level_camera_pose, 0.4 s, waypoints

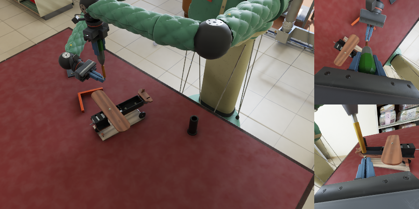R -266 911 985, 87 16 -48, -48 0 -88, 3. L -247 729 975, 0 100 -1, 48 1 88, 34. Camera 1057, 0 74 67, 100 0 0
R434728496587516452452500412003 L438682494500600499548501588034

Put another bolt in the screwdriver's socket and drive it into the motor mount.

R435727495587516452452500412000 L438682494500600499548500588020
